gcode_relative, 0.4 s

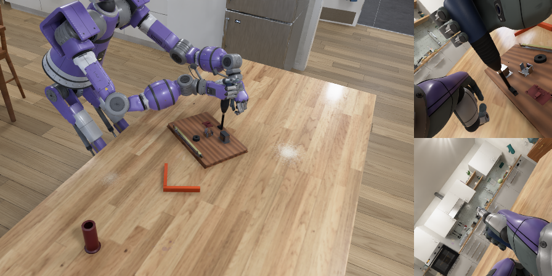R 692 53 996, 66 75 8, 75 -66 2, 0, tips 66 95 80, 21 45 82, 5 42 80, -11 39 78. L 683 84 832, 0 0 -100, -76 65 0, 1, tips 17 -35 106, 18 -59 108, 7 -43 74, -10 -40 66. Base. Camera 1054 -1205 1717, -28 74 -62, 91 41 8

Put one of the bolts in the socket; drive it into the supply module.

T1 G91 G1 X0.1 Y-0.8 Z3.8
T2 G91 G1 X0.0 Y0.0 Z0.0 A0.0 B0.0 C0.0 S1.2
